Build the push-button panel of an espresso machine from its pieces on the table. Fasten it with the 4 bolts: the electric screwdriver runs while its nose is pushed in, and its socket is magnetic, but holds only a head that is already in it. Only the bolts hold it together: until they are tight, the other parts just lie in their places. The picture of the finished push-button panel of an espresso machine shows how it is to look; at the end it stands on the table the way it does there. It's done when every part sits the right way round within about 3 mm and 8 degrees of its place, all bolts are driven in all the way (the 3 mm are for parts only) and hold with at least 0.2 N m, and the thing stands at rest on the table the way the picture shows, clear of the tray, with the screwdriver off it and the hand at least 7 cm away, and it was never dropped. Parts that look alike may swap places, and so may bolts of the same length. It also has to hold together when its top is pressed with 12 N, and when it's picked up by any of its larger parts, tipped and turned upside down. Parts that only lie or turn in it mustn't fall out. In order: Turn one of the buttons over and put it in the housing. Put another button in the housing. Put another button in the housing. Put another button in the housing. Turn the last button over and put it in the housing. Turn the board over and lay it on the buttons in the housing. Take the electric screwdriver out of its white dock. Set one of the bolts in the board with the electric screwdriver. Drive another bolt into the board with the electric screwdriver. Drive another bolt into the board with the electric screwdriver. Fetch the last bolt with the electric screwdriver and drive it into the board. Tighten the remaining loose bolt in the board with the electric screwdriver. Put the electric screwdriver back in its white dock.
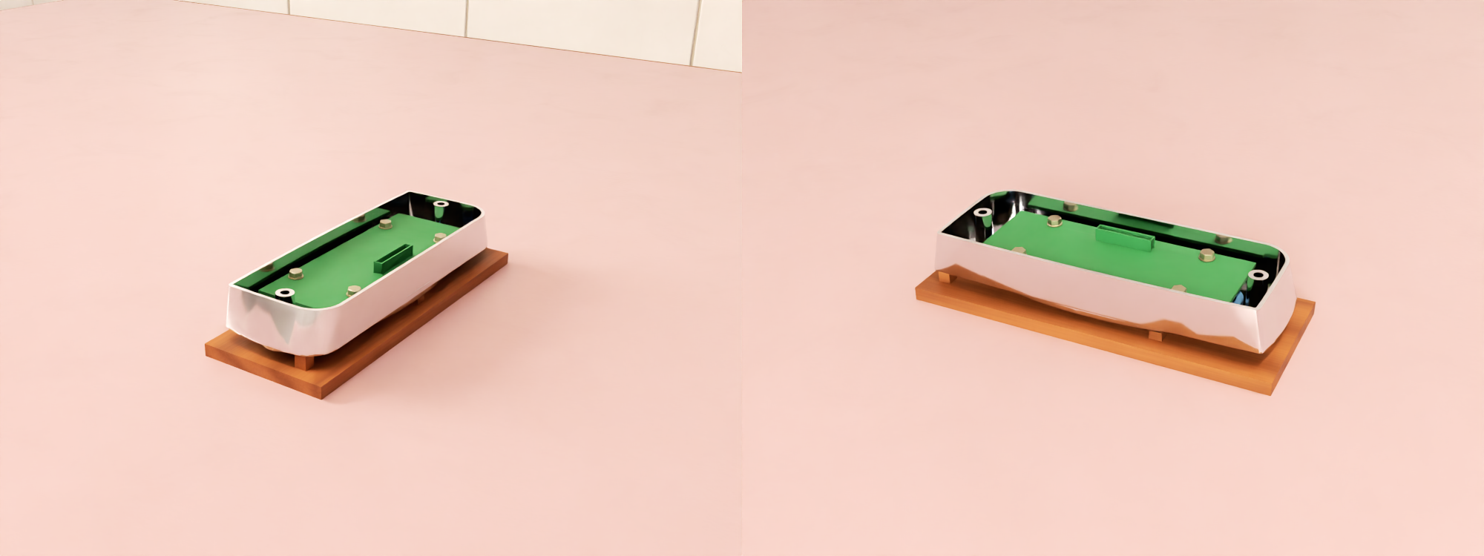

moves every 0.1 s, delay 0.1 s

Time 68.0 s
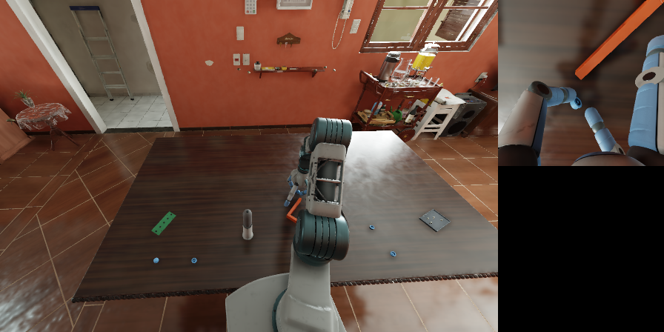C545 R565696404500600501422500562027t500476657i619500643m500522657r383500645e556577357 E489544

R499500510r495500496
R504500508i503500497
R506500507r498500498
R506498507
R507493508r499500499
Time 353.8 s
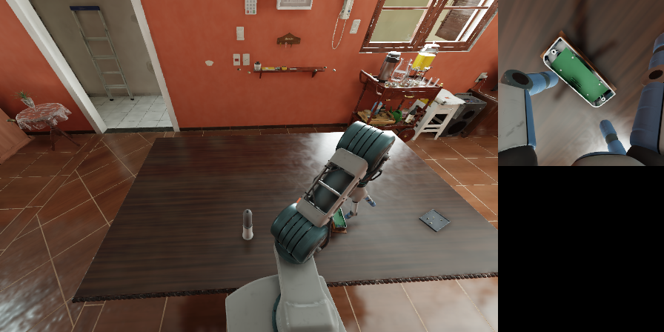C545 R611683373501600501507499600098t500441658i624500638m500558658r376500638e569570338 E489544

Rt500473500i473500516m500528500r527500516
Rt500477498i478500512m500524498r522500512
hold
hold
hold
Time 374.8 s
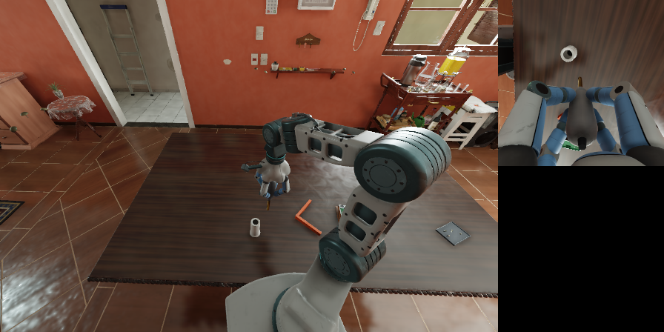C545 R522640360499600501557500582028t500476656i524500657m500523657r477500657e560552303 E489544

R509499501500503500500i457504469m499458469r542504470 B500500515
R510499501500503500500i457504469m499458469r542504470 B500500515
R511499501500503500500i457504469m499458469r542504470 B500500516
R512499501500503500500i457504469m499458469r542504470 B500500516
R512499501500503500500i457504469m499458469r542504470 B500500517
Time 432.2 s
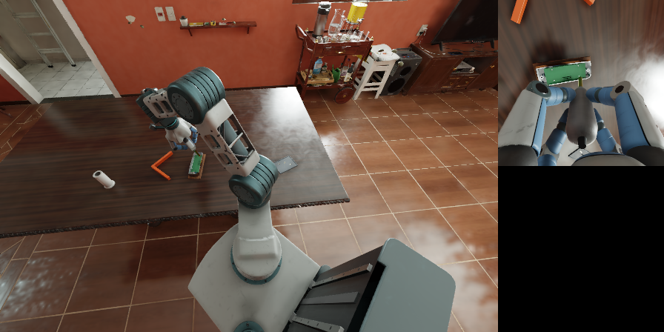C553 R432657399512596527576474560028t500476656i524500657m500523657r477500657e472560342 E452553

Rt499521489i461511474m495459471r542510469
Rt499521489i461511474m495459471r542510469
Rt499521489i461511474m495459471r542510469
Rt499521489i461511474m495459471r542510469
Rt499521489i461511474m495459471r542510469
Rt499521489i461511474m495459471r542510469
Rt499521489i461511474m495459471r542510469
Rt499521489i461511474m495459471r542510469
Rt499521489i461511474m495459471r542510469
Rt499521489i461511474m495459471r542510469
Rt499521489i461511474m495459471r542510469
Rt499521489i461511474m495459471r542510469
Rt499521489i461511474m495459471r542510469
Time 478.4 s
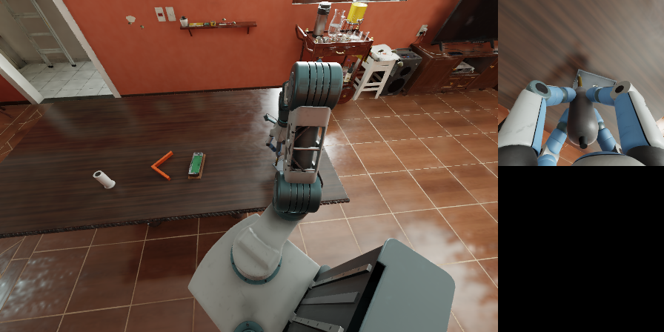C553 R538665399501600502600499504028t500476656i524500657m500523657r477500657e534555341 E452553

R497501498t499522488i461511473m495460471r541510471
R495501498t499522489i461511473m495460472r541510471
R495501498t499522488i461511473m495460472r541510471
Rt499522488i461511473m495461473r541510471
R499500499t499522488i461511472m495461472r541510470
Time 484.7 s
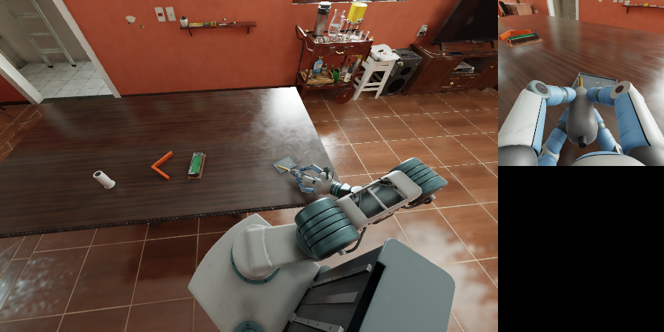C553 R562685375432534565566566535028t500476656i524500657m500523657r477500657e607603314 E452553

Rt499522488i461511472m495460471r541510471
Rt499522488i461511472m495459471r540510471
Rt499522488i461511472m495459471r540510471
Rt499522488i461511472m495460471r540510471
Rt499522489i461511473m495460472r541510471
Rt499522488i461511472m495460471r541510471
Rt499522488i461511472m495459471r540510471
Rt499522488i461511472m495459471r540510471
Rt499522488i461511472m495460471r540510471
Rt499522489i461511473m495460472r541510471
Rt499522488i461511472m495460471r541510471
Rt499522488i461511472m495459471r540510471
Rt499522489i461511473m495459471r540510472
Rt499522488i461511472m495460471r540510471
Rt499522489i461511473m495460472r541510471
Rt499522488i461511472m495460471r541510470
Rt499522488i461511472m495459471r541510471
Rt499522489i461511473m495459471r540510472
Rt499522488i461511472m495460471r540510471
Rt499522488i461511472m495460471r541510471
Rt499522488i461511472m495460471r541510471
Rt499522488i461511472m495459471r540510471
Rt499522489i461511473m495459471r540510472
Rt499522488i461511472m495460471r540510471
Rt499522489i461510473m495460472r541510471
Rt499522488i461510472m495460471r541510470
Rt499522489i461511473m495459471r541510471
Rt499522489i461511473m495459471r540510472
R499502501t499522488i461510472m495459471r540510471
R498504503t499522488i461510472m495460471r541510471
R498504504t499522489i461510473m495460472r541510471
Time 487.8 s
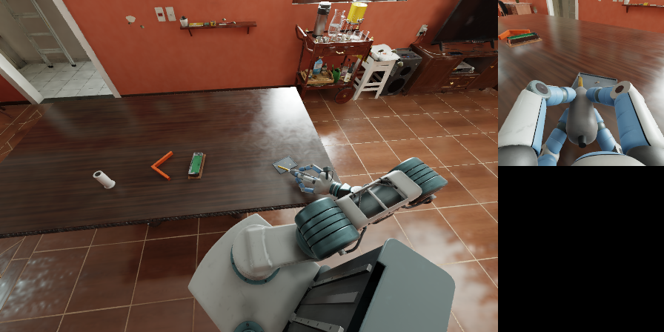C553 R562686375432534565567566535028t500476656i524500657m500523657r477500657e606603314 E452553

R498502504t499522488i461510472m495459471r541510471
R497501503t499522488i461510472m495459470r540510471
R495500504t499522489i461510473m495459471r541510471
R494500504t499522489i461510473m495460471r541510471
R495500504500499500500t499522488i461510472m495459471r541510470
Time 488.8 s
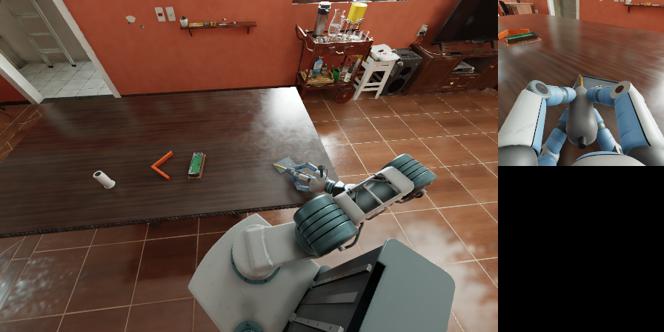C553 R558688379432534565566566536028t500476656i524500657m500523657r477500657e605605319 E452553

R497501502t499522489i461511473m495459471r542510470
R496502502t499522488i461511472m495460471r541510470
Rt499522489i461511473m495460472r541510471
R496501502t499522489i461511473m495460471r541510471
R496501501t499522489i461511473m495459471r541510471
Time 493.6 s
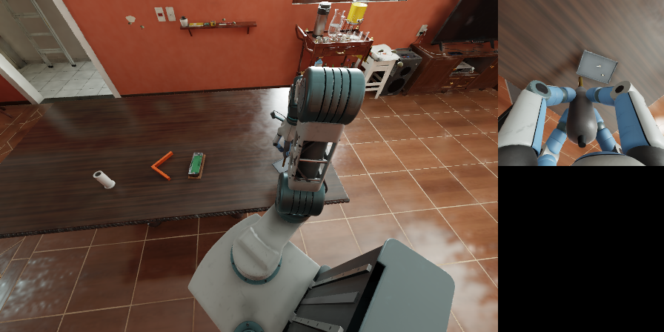C553 R543653388501600502600499506027t500476656i524500657m500522657r477500657e536550325 E452553

Rt499522489i461511473m495459471r541510470
Rt499522489i461511473m495459471r541510470
Rt499522489i461511473m495459471r541510470
Rt499522489i461511473m495459471r541510470
Rt499522489i461511473m495459471r541510470
Rt499522489i461511473m495459471r541510470
Rt499522489i461511473m495459471r541510470
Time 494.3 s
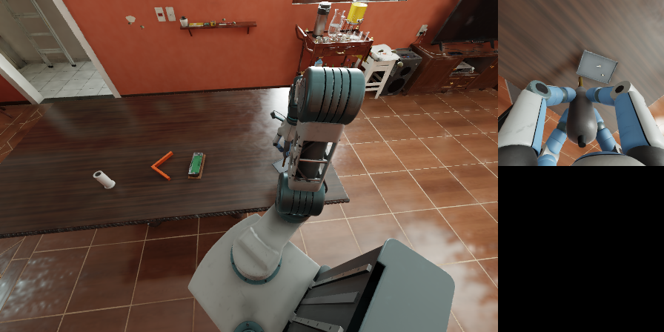C553 R543653388501600502600499506027t500476656i524500657m500522657r477500657e536550325 E452553

Rt499522489i461511473m495459471r541510470
Rt499522489i461511473m495459471r541510470
Rt499522488i461511473m495459470r541510470
Rt499522488i461511473m495459470r541510470
Rt499522489i461511473m495459471r541510470
Rt499522489i461511473m495460471r541510471
Rt499522489i461511473m495460471r541510470
Rt499522488i461511473m495459470r541510470
Rt499522488i461511473m495459470r541510470
Rt499522488i461511473m495459470r541510470
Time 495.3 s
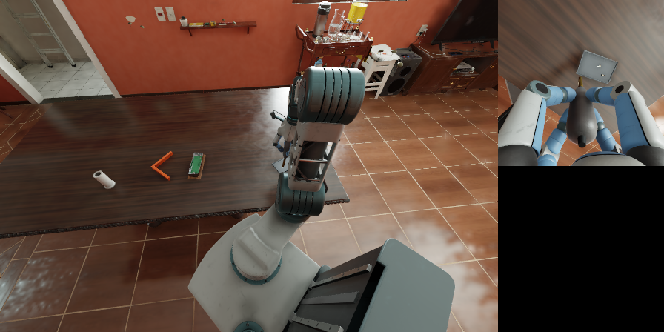C553 R543653388501600502600499506027t500476656i524500657m500522657r477500657e536550325 E452553

Rt499522489i461511473m495460471r541510470
Rt499522489i461511473m495460471r541510470
Rt499522489i461511474m495459471r541510471
Rt499522488i461511473m495459470r541510470
Rt499522488i461511473m495459470r541510470
Rt499522489i461511473m495459471r541510470
Rt499522489i461511473m495459471r541510470
Rt499522489i461511473m495459471r541510470
Rt499522489i461511473m495459471r541510470
Rt499522489i461511473m495459471r541510470
Rt499522489i461511473m495459471r541510470
Rt499522489i461511473m495459471r541510470
Rt499522489i461511473m495459471r541510470
Rt499522489i461511473m495459471r541510470
Rt499522489i461511473m495459471r541510470
Rt499522489i461511473m495459471r541510470
Rt499522489i461511473m495459471r541510470
Rt499522489i461511473m495459471r541510470
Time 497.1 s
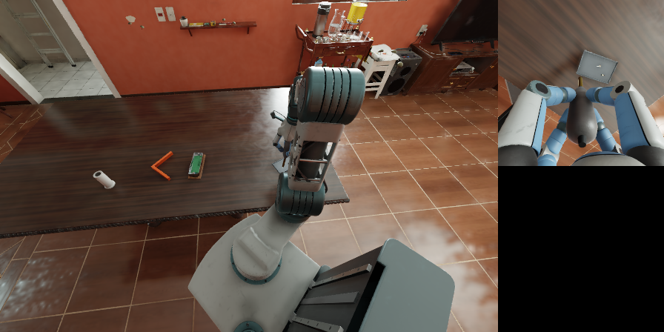C553 R543653388501600502600499506027t500476656i524500657m500522657r477500657e536550325 E452553

Rt499522489i461511473m495459471r541510470
Rt499522489i461511473m495459471r541510470
Rt499522489i461511473m495459471r541510470
Rt499522489i461511473m495459471r541510470
Rt499522489i461511473m495459471r541510470
Rt499522489i461511473m495459471r541510470
Rt499522489i461511473m495459471r541510470
Rt499522489i461511473m495459471r541510470
Rt499522489i461511473m495459471r541510470
Rt499522489i461511473m495459471r541510470
Rt499522489i461511473m495459471r541510470
Rt499522489i461511473m495459471r541510470
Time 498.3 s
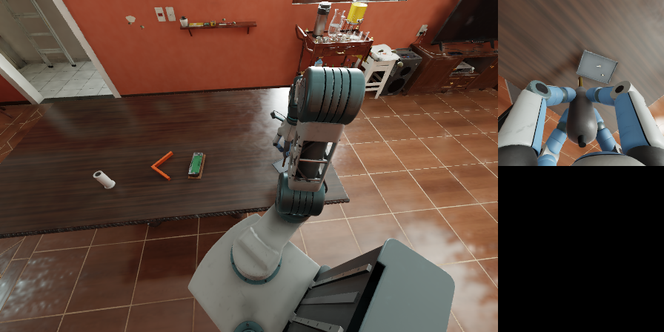C553 R543653388501600502600499506027t500476656i524500657m500522657r477500657e536550325 E452553

Rt499522489i461511473m495459471r541510470
Rt499522489i461511473m495459471r541510470
Rt499522489i461511473m495459471r541510470
Rt499522489i461511473m495459471r541510470
Rt499522489i461511473m495459471r541510470
Rt499522489i461511473m495459471r541510470
Rt499522489i461511473m495459471r541510470
Rt499522489i461511473m495459471r541510470
Rt499522489i461511473m495459471r541510470
Rt499522489i461511473m495459471r541510470
Rt499522489i461511473m495459471r541510470
Rt499522489i461511473m495459471r541510470
Rt499522489i461511473m495459471r541510470
Rt499522489i461511473m495459471r541510470
Rt499522489i461511473m495459471r541510470
R499499500500499500500t499522489i461511473m495459471r541510470
R493498500500494500500t499522489i461511473m495459471r541510470
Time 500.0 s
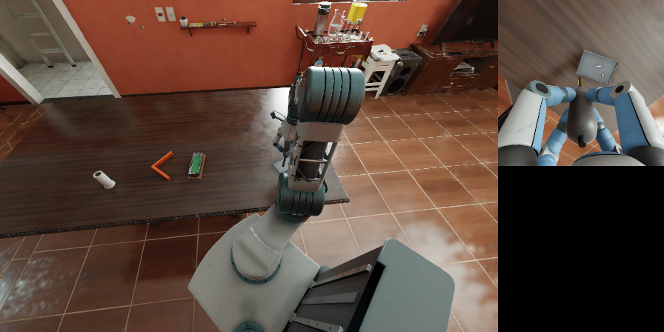C553 R543653388501600502600499506027t500476656i524500657m500522657r477500657e536550325 E452553

R485497500499486500500t499522489i461511473m495459471r541510470
R477497500499478500500t499522489i461511473m495459471r541510470e497501499
R471497501499473501500t499522489i461511473m495459471r541510470
R469498500499471501500t499522489i461511473m495459471r541510470
R467498500499470501500t499522489i461511473m495459471r541510470
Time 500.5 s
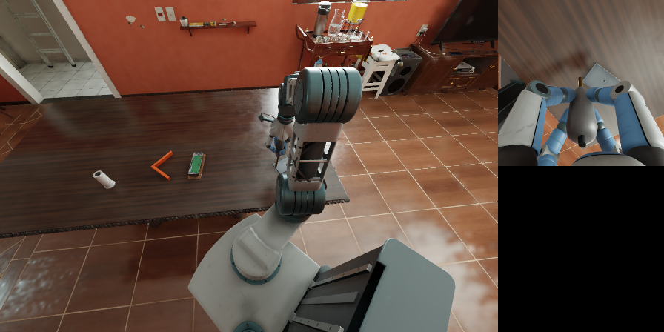C553 R533652388500600501592500540027t500476656i524500657m500522657r477500657e534550325 E452553

R468498500500470500500t499522489i461511473m495459471r541510470
R469498502500470500500t499522489i461511473m495459471r541510470
R468498502500470500500t499522489i461511473m495459471r541510470
R467498502500470501500t499522489i461511473m495459471r541510470
R468498502500470501500t499522489i461511473m495459471r541510470
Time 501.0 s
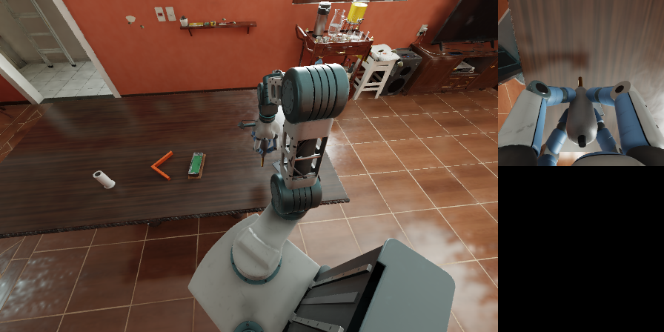C553 R516651389500600501557500582027t500476656i524500657m500522657r477500657e529550327 E452553

R467499502500470500500t499522489i461511473m495459471r541510470
R466499502500470500500t499522489i461511473m495459471r541510470
R465499502500470500500t499522489i461511473m495459471r541510470
R467500501500470500500t499522489i461511473m495459471r541510470
R468501500500470500500t499522489i461511473m495459471r541510470
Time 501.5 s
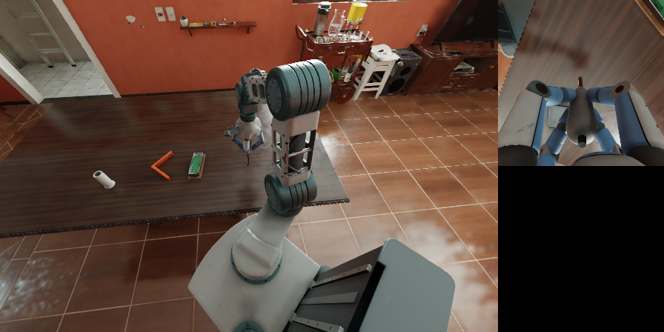C553 R498651390500600500505500600027t500476656i524500657m500522657r477500657e523550331 E452553

R467500500500470500500t499522489i461511473m495459471r541510470
R466499499500470500500t499522489i461511473m495459471r541510470e488504508
R465498500500470501500t499522489i461511473m495459471r541510470
R466498500500470501500t499522489i461511473m495459471r541510470
R465499500500470500500t499522489i461511473m495459471r541510470
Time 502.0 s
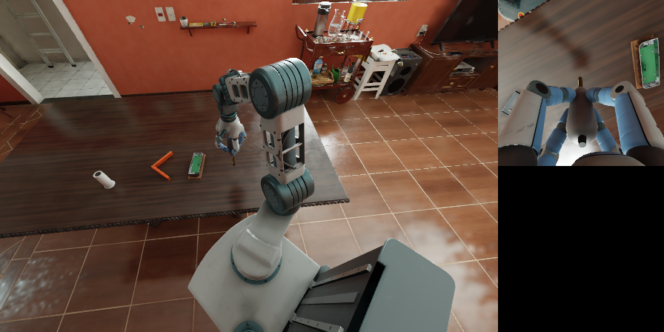C553 R480651390499600500451500587027t500476656i524500657m500522657r477500657e515552336 E452553

R465499499501470500500t499522489i461511473m495459471r541510470
R467498500500470500500t499522489i461511473m495459471r541510470
R467497501500470500500t499522489i461511473m495459471r541510470
R466498501500470500500t499522489i461511473m495459471r541510470
R466499500501470501500t499522489i461511473m495459471r541510470
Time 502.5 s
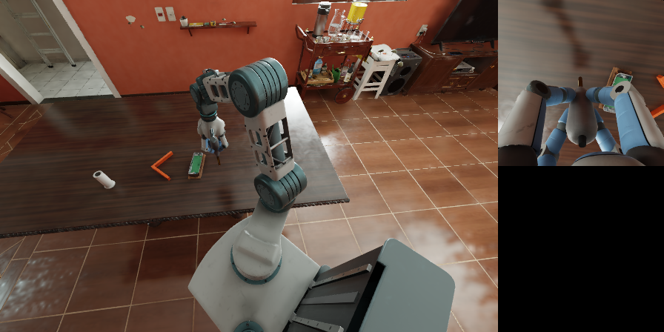C553 R462651390500600500412500548027t500476656i524500657m500522657r477500657e505554340 E452553

R467500500500471501500t499522489i461511473m495459471r541510470
R467500501500471500500t499522489i461511473m495459471r541510470
R467500501501470500500t499522489i461511473m495459471r541510470
R469499499502470501500t499522489i461511473m495459471r541510470
R476500497503471504500t499522489i461511473m495459471r541510470
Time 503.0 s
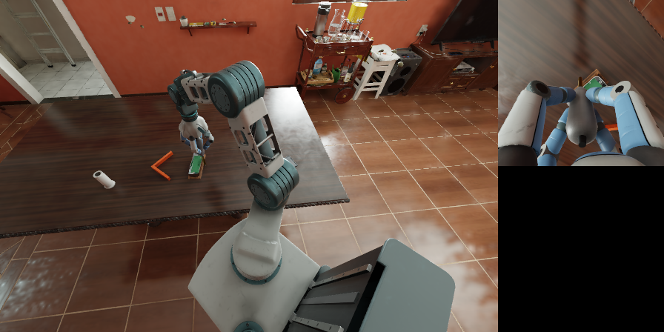C553 R443651390499600501401499490027t500476656i524500657m500522657r477500657e492558344 E452553

R482502494506472508500t499522489i461511473m495459471r541510470
R489504492508473512500t499522489i461511473m495460471r541510470
R494504490509476513500t499522489i461511473m495459471r541510470
R497508492508481512500t499522489i461511473m495459471r541510470e521499491
R498511495506487509500t499522489i461511473m495459471r541510470
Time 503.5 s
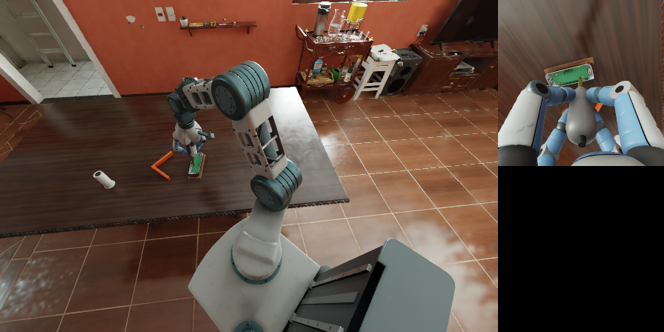C553 R436654386479597510417488446027t500476656i524500657m500522657r477500657e498556340 E452553

R500508497503493505500t499522489i461511473m495459471r541510470
R500502499t499522489i461511473m495459471r541510470
R501499500500500501500t499522489i461511473m495459471r541510470
R501499500t499522489i461511473m495459471r541510470
Rt499522489i461511473m495459471r541510470
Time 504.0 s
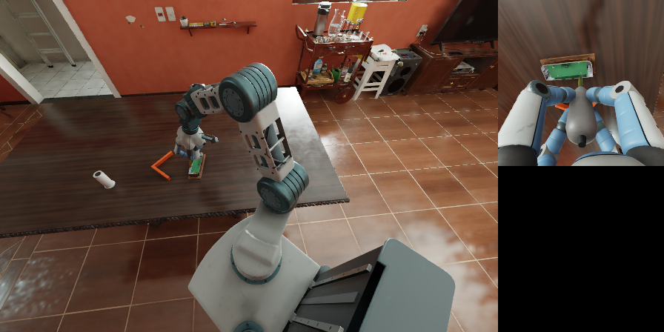C553 R436657386474596511421485440027t500476656i524500657m500522657r477500657e500557339 E452553

Rt499522489i461511473m495459471r541510470
Rt499522489i461511473m495459471r541510470
Rt499522489i461511473m495459471r541510470
Rt499522489i461511473m495459471r541510470
Rt499522489i461511473m495459471r541510470
Rt499522489i461511473m495459471r541510470
Rt499522489i461511473m495459471r541510470
Rt499522489i461511473m495459471r541510470
Rt499522489i461511473m495459471r541510470
Rt499522489i461511473m495459471r541510470
Rt499522489i461511473m495459471r541510470
Rt499522489i461511473m495459471r541510470
Rt499522489i461511473m495459471r541510470
Rt499522489i461511473m495459471r541510470
Rt499522489i461511473m495459471r541510470
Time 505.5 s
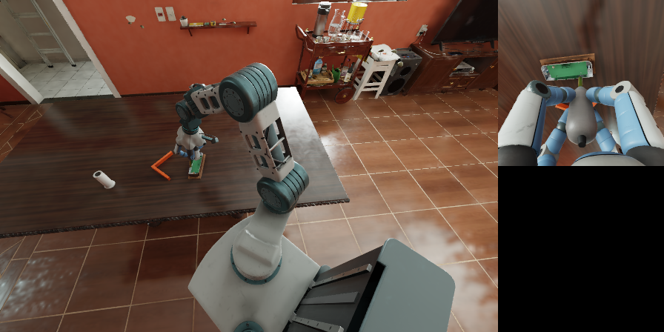C553 R436657386474596511421485441027t500476656i524500657m500522657r477500657e500557339 E452553

Rt499522489i461511473m495459471r541510470
Rt499522489i461511473m495459471r541510470
Rt499522489i461511473m495459471r541510470
Rt499522489i461511473m495459471r541510470
Rt499522489i461511473m495459471r541510470
Rt499522489i461511473m495459471r541510470
Rt499522489i461511473m495459471r541510470
Rt499522489i461511473m495459471r541510470
Rt499522489i461511473m495459471r541510470
Rt499522489i461511473m495459471r541510470
Rt499522489i461511473m495459471r541510470
Rt499522489i461511473m495459471r541510470
Rt499522489i461511473m495459471r541510470
Rt499522489i461511473m495459471r541510470
Rt499522489i461511473m495459471r541510470
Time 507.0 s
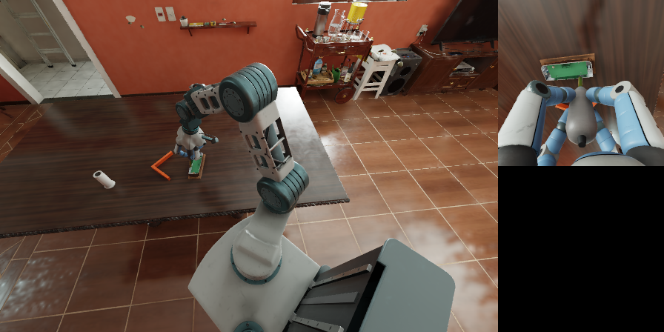C553 R436657386474596511421485441027t500476656i524500657m500522657r477500657e500557339 E452553

Rt499522489i461511473m495459471r541510470
Rt499522489i461511473m495459471r541510470
Rt499522489i461511473m495459471r541510470
Rt499522489i461511473m495459471r541510470
Rt499522489i461511473m495459471r541510470
Rt499522489i461511473m495459471r541510470
Rt499522489i461511473m495459471r541510470
R501501500t499522489i461511473m495459471r541510470
R503505500499500500500t499522489i461511473m495459471r541510470
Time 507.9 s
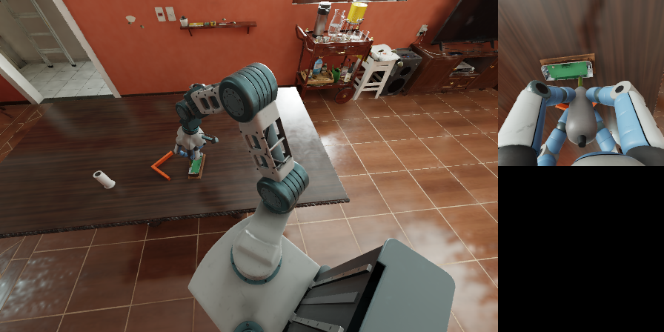C553 R436657386474596511421485441027t500476656i524500657m500522657r477500657e500557339 E452553

R504506500t499522489i461511473m495459471r541510470
R502504500t499522489i461511473m495459471r541510470
R501503499t499522489i461511473m495459471r541510470
R500503500t499522489i461511473m495459471r541510470
R501502500t499522489i461511473m495459471r541510470
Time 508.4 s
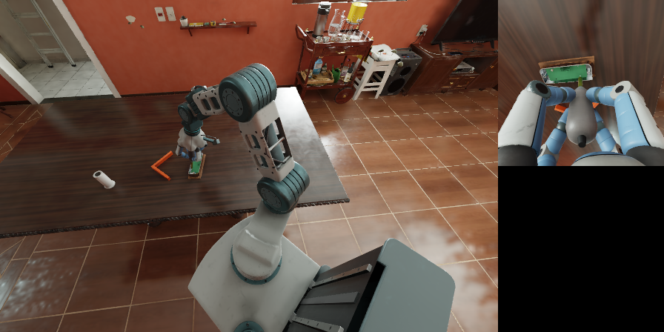C553 R437659386474596510421485441027t500476656i524500657m500522657r477500657e500557340 E452553

Rt499522489i461511473m495460471r541510470
Rt499522489i461511473m495459471r541510470
R502499500t499522489i461511473m495459471r541510470
Rt499522489i461511473m495459471r541510470
R502499500t499522489i461511473m495459471r541510470
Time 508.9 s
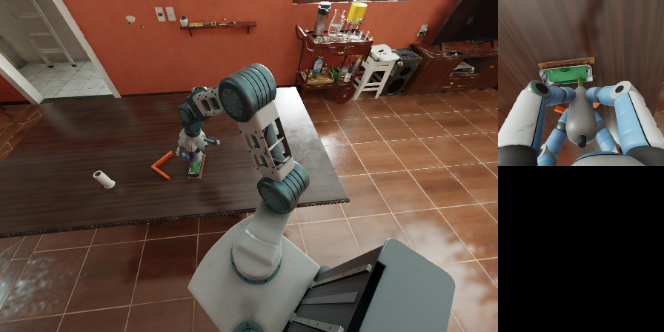C553 R437660386474596510421485441027t500476656i524500657m500522657r477500657e500557341 E452553

Rt499522489i461511473m495459471r541510470
Rt499522489i461511473m495460471r541510470
R499499500t499522489i461511473m495460471r541510470
Rt499522489i461511473m495459471r541510470
R498499500t499522489i461511473m495459470r541510470
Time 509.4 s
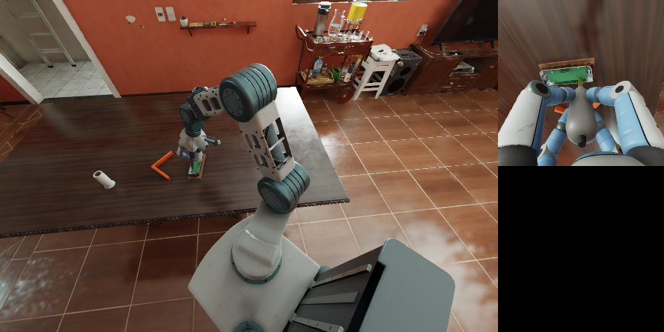C553 R437660386474596510421485441027t500476656i524500657m500522657r477500657e500557341 E452553

R498499501t499522489i461511473m495459471r541510470
Rt499522489i461511473m495460471r541510470
R499500500t499522489i461511473m495460471r541510470
R499499500t499522489i461511473m495459471r541510470
R499499500t499522489i461511473m495459470r541510470
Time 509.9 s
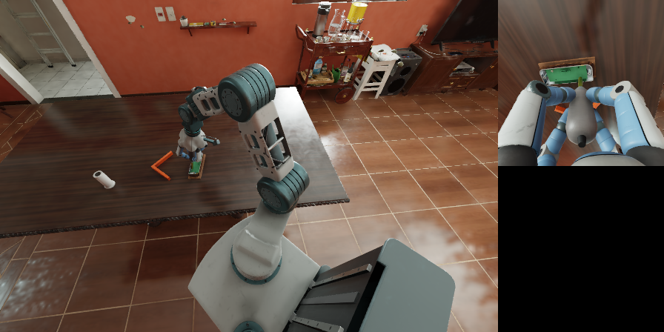C553 R437660386474596510421485441027t500476656i524500657m500522657r477500657e499558341 E452553

Rt499522489i461511473m495459471r541510470
Rt499522489i461511473m495460471r541510470
Rt499522489i461511473m495460471r541510470
Rt499522489i461511473m495459471r541510470
Rt499522489i461511473m495459470r541510470
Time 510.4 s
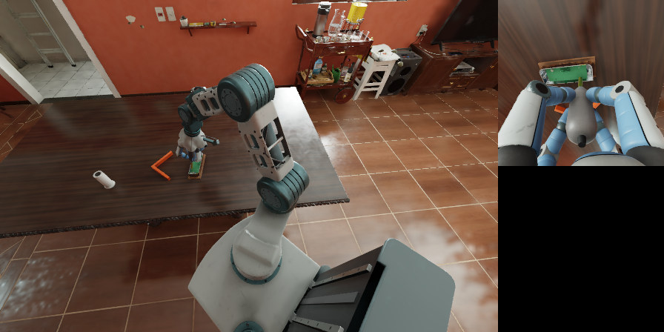C553 R436660386474596510421485441027t500476656i524500657m500522657r477500657e499558341 E452553

Rt499522489i461511473m495459471r541510470
Rt499522489i461511473m495460471r541510470
Rt499522489i461511473m495460471r541510470
Rt499522489i461511473m495459471r541510470
Rt499522489i461511473m495459470r541510470
Rt499522489i461511473m495459471r541510470
Rt499522489i461511473m495460471r541510470
Rt499522489i461511473m495460471r541510470
Rt499522489i461511473m495459471r541510470
Rt499522489i461511473m495459471r541510470
Rt499522489i461511473m495459471r541510470
Rt499522489i461511473m495459471r541510470
Rt499522489i461511473m495459471r541510470
Rt499522489i461511473m495460471r541510470
Rt499522489i461511473m495460471r541510470
Rt499522489i461511473m495459471r541510470
Rt499522489i461511473m495459471r541510470
Rt499522489i461511473m495459471r541510470
Rt499522489i461511473m495460471r541510470
Rt499522489i461511473m495460471r541510470
Rt499522489i461511473m495459471r541510470
Rt499522489i461511473m495459471r541510470
Rt499522489i461511473m495459471r541510470
Rt499522489i461511473m495460471r541510470
Rt499522489i461511473m495460471r541510470
Rt499522489i461511473m495459471r541510470
Rt499522489i461511473m495459471r541510470
Rt499522489i461511473m495459471r541510470
Rt499522489i461511473m495460471r541510470
Rt499522489i461511473m495460471r541510470
Rt499522489i461511473m495459471r541510470
Rt499522489i461511473m495459471r541510470
Rt499522489i461511473m495459471r541510470
Rt499522489i461511473m495460471r541510470
Rt499522489i461511473m495460471r541510470
R500500499500499499500t499522489i461511473m495459471r541510470
Rt499522489i461511473m495459471r541510470
R500500500t499522489i461511473m495459471r541510470
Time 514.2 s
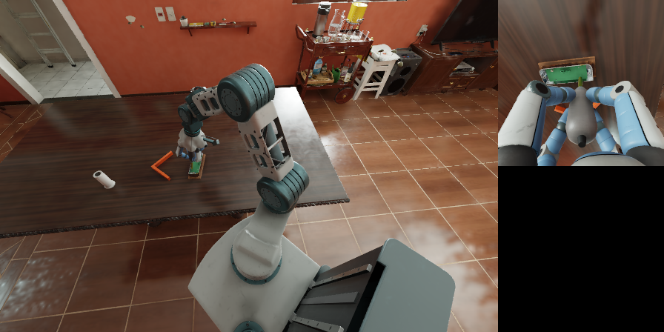C553 R436661386475596510421485440027t500476656i524500657m500522657r477500657e499558341 E452553

R501500500t499522489i461511473m495459471r541510470
R501500499t499522489i461511473m495460471r541510470
R500500500t499522489i461511473m495460471r541510470
Rt499522489i461511473m495459471r541510471
R500499500t499522488i461511472m495459470r541510470
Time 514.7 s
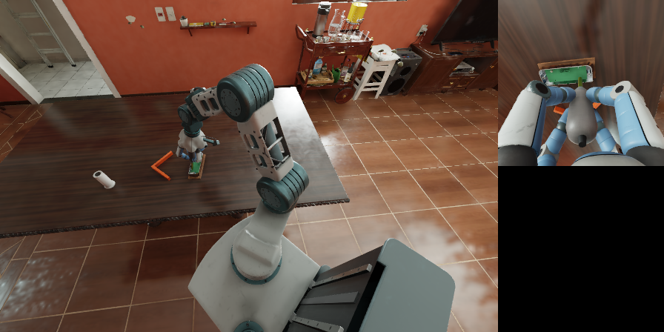C553 R436661386474596510421486440027t500476656i524500657m500522657r477500657e499558341 E452553

R500499498t499522489i461511473m495460471r541510470
R500500499t499522489i461511473m495460471r541510470
R501500501t499522489i461511473m495459471r541510471
R502500500t499522489i461511473m495459471r541510471
R501500499t499522489i461511473m495460471r541510470
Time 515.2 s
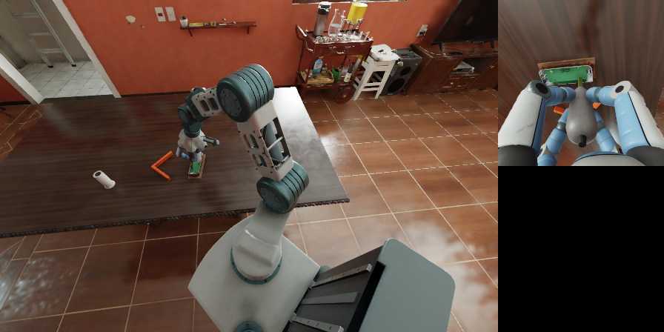C553 R436661386474596510421486440027t500476656i524500657m500522657r477500657e498558341 E452553

R496499501499500496500t499522489i461511473m495460472r541510471
R492497503497500493500t499522489i461511473m495460471r541510471
R488497504496500491500t499522489i461511473m495460471r541510471
R489498505496501491500t499522489i461511473m495459471r541510471
R488499505496500491500t499522489i461511473m495459471r541510471
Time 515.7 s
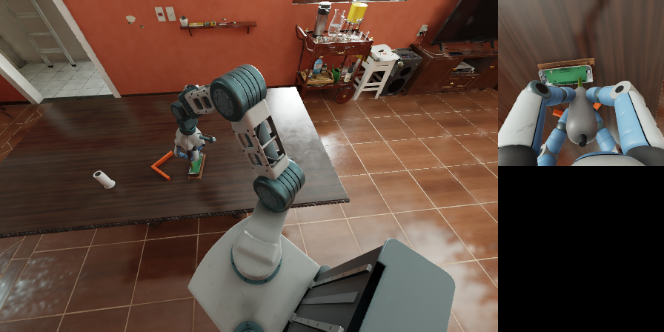C553 R434660387482598507420490440027t500476656i524500657m500522657r477500657e493559343 E452553

R488499506496500491500t499522488i461511472m495460471r540510471
R488500506496500491500t499522489i461511473m495460472r540510472
R488501505496500492500t499522489i461511473m495460472r541510471
R493501503497500495500t499522489i461511473m495460471r541510470
Rt499522489i461511473m495459471r541510471
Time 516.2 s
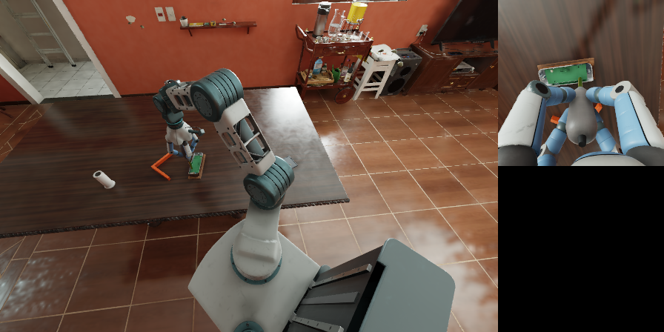C553 R428660390498600500419498441027t500476656i524500657m500522657r477500657e481564349 E452553

Rt499522489i461511473m495459471r540510471
Rt499522488i461511472m495460471r540510471
Rt499522489i461511473m495460472r541510471
Rt499522488i461511472m495460471r541510471
Rt499522489i461511473m495460471r540510471
